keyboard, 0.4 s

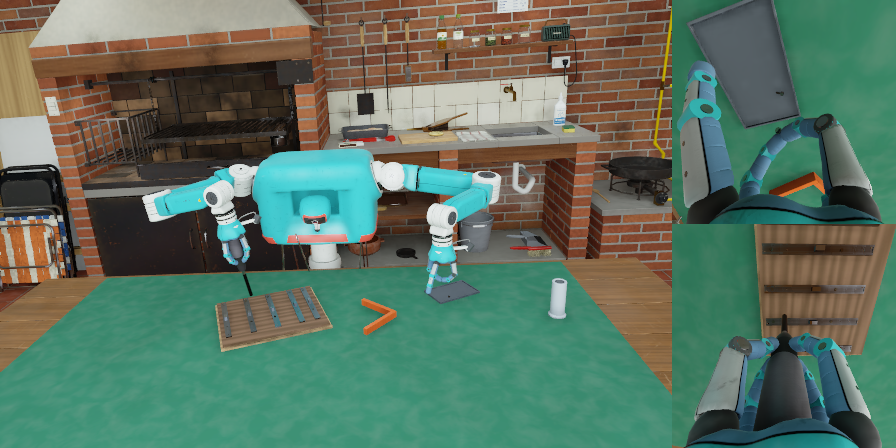R -345 607 1461, 15 99 1, -48 8 -88, 22, tips 0 -17 123, 16 0 123, 0 19 122, -19 0 123. L 276 719 1435, -1 100 0, 79 0 -62, 0, tips 0 5 111, 87 0 116, 0 -6 111, -87 0 116. Base. Camera 1543, -2 33 94, 100 7 0

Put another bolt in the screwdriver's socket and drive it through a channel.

R> d9 f29 s71 i1 l30 x15 thumb 0 0 -1 index 1 0 0 L> a71 r4 s19 k1 e41
